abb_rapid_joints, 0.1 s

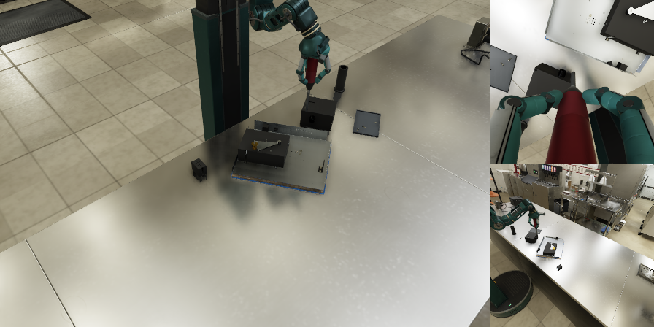R joints 20 9 116 27 -93 145, 453 -78 236, 1 0 -100, -91 -42 -1, 28, tips 0 -22 152, 20 12 151, -19 11 152. Torso joints 801. Base. Camera 1154 -1002 932, -54 48 -69, 67 74 0
MoveAbsJ [19.6,9.4,115.8,27.2,-93.2,144.8], vmax, fine, tool0;
g_MoveTo 28.2;
Set_thumb [0.0,-22.3,151.7];
Set_index [20.2,11.7,151.5];
Set_middle [-18.7,10.8,151.7];
Set_torso [800.6];
Set_base [0.0,0.0,0.0];

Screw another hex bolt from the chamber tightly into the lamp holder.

MoveAbsJ [16.8,6.1,121.0,30.9,-97.8,141.5], vmax, fine, tool0;
g_MoveTo 13.5;
Set_thumb [1.0,2.7,137.8];
Set_index [-17.7,2.7,128.5];
Set_middle [16.2,0.8,130.7];
